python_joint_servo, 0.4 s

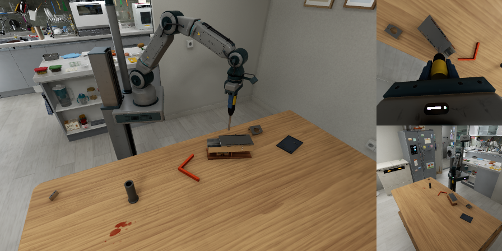R joints 29 32 -8 83 5 65 0, 527 -319 327, 0 0 -100, -62 -79 0, 34. Torso joints 571. Base. Camera 245 -1139 811, 6 81 -59, 100 -9 -2
arm.servo_j([0.504, 0.560, -0.140, 1.453, 0.080, 1.136, 0.004])
arm.gripper.move(0.034)
torso.move(0.571)
base.move(0.000, 0.000, 0.000)

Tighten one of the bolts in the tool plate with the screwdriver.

arm.servo_j([0.450, 0.655, -0.111, 1.347, 0.077, 1.145, 0.020])
arm.gripper.move(0.024)
